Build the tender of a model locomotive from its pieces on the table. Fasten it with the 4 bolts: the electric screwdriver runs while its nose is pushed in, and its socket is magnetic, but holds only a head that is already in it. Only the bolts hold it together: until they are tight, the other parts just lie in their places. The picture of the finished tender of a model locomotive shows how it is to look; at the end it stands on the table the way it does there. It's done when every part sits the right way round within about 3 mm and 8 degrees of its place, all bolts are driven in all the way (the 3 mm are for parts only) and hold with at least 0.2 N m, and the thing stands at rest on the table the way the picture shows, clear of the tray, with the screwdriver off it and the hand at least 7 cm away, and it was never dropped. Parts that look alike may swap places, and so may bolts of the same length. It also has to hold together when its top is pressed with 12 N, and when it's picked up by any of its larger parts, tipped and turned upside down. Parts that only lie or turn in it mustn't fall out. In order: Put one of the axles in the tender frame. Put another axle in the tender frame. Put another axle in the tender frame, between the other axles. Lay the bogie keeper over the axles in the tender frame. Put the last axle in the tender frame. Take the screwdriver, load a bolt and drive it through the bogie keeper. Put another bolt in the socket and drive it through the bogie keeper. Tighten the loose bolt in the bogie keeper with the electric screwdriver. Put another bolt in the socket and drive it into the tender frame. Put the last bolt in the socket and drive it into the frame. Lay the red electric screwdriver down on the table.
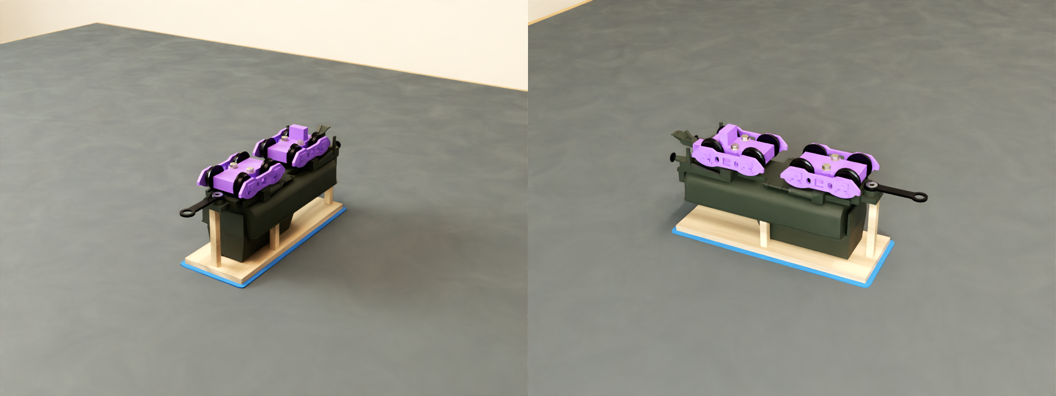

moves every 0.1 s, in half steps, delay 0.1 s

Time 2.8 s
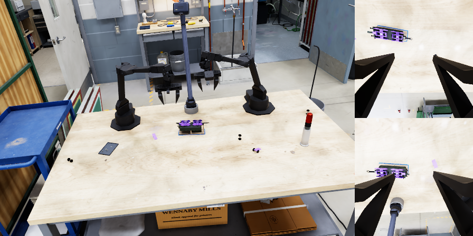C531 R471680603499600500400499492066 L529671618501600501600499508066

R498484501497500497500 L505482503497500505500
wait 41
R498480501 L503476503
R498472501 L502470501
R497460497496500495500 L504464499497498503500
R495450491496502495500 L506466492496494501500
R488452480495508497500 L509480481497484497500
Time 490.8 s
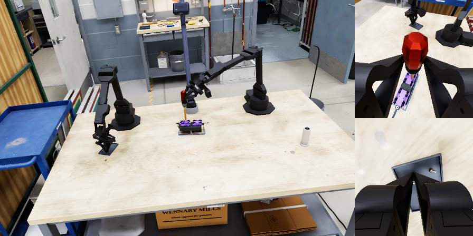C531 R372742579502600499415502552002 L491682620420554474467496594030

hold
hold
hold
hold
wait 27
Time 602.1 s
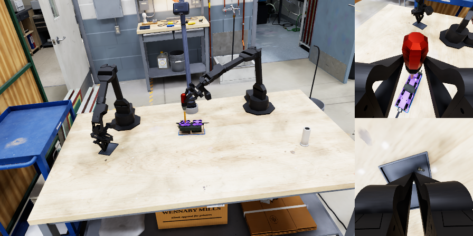C531 R369742582503600500415503553002 L491685616421555472463495593030

L502490499
L502492499498502501500
L502494499
L502496499
L501500498499500498500
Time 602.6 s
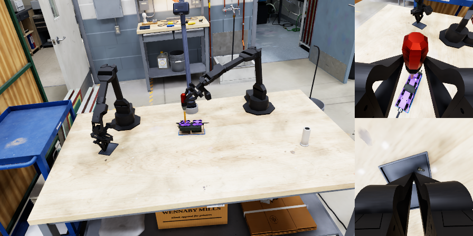C531 R369742582503600500415503553002 L491685616421555472464495593030

L503502497
L501504498
L501506498
hold
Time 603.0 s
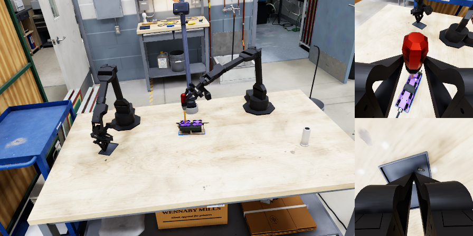C531 R369742582503600500415503553002 L491685616421555472464495593030

hold
L502508499499502496500
hold
L502510499
L501510498
L501512498
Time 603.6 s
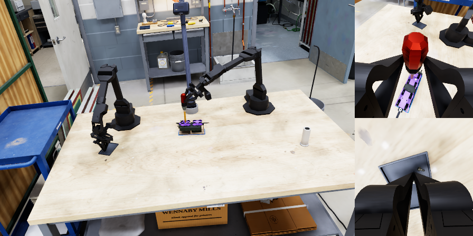C531 R369742582503600500415503553002 L491685616421555472464495593030

hold
L501514498
L501514498501500496500
L501516498
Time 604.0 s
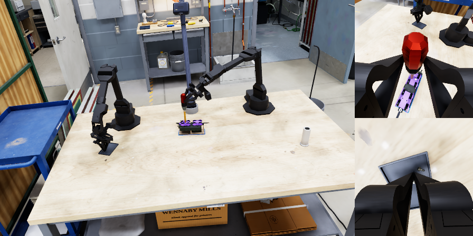C531 R369742582503600500415503553002 L491685616421555472464496593030

L502516499500500494500
L502516499
L502518499
hold
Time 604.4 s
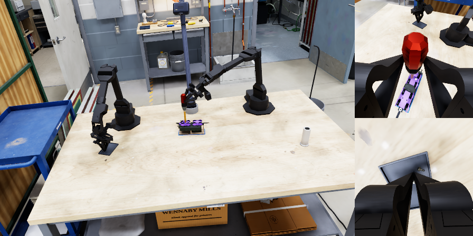C531 R369742582503600500415503553002 L491685616421555472464496593030

L502518499500502494500
L504520499
hold
L504522499
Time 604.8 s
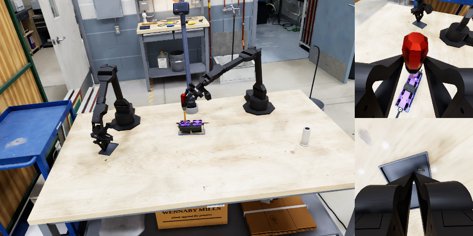C531 R369742582503600500415503553002 L491685616422555472464496593030

hold
hold
L504524499500502494500
hold
